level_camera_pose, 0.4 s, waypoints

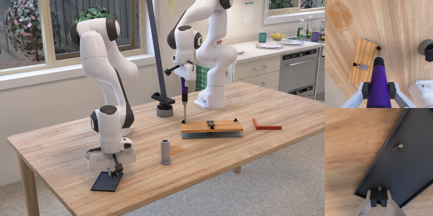R -223 752 1425, 0 100 0, -92 0 -40, 7. L 102 499 1906, -1 100 0, -36 0 93, 30. Camera 768, -1 31 95, 100 2 0
R444688606500600500408500460007 L525625727499600500464500593030

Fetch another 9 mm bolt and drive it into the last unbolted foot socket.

R444688606500600500408500460000 L525625726499600500464500593000
